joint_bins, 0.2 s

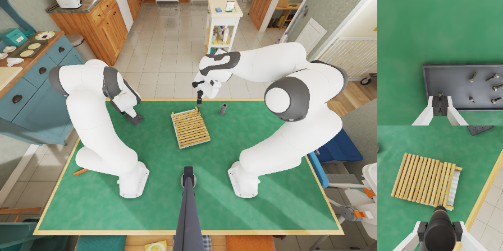R joints 6 6 18 123 31 58 -115, 524 -82 1021, -23 41 -88, 87 50 0, 36. L joints 6 28 -19 136 28 19 105, 527 502 789, 0 0 -100, -61 -79 0, 2. Head 0 60. Camera -94 0 1656, 50 0 -87, 0 -100 0

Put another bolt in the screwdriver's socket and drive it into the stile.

128 128 128 128 128 128 128 84 122 123 136 129 134 131 120 0 128 128
